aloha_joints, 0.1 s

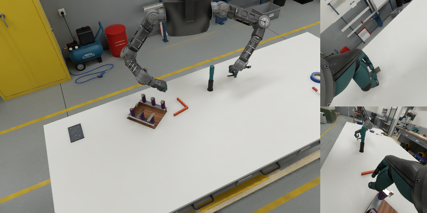R joints 12 45 -16 102 88 -91 -48, 407 -253 170, -31 9 -95, 22 98 2, 8, tips 15 31 124, 16 64 126, 6 44 74, -10 40 66. L joints 17 71 -64 113 78 -88 -139, 194 355 30, -3 0 -100, 100 2 -3, 5, tips 18 -32 107, 18 -59 108, 7 -45 63, -10 -43 56. Torso joints 425. Base. Camera 1720 -309 1340, -70 1 -71, 10 99 -8
[0.292, 1.234, -1.110, 1.978, 1.361, -1.539, -2.422, 0.06, 0.018, -0.032, 0.107, 0.018, -0.059, 0.108, 0.007, -0.045, 0.063, -0.010, -0.043, 0.056, 0.214, 0.779, -0.274, 1.778, 1.527, -1.582, -0.843, 0.08, 0.015, 0.031, 0.124, 0.016, 0.064, 0.126, 0.006, 0.044, 0.074, -0.010, 0.040, 0.066, 0.425, 0.000, 0.000, 0.000]

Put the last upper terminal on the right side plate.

[0.295, 1.242, -1.106, 1.992, 1.368, -1.544, -2.416, 0.00, 0.018, -0.036, 0.104, 0.019, -0.053, 0.105, 0.007, -0.045, 0.062, -0.010, -0.042, 0.056, 0.214, 0.779, -0.274, 1.778, 1.527, -1.582, -0.842, 0.08, 0.016, 0.031, 0.124, 0.016, 0.064, 0.126, 0.006, 0.044, 0.074, -0.010, 0.040, 0.066, 0.425, 0.000, 0.000, 0.000]
